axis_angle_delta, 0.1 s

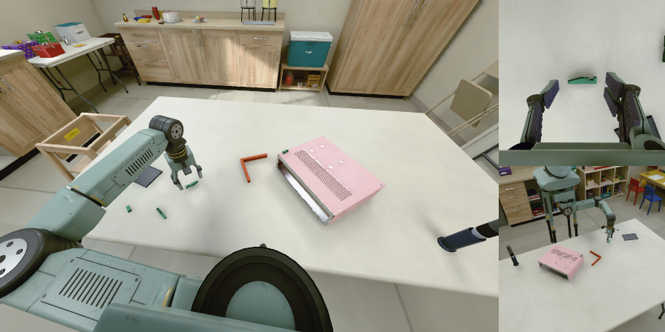R 597 302 44, 0 0 -100, -66 75 0, 74. Base. Camera 233 11 583, 65 9 -75, 13 -99 0

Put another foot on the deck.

position: 0.0 0.0 -0.1; rotation: 0.27 0.96 0.01 0.1; gripper: 7.6
base: 0.0 0.0 0.0
